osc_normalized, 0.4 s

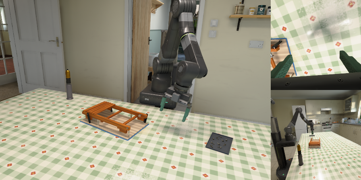R 514 160 108, 3 -20 -98, 24 95 -18, 110. Base. Camera 1383 274 504, -90 -32 -31, -34 94 3

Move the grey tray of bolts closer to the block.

[-0.006, 0.550, -0.067, 0.110, 0.011, 0.015, -1.00, 0.000, 0.000, 0.000]
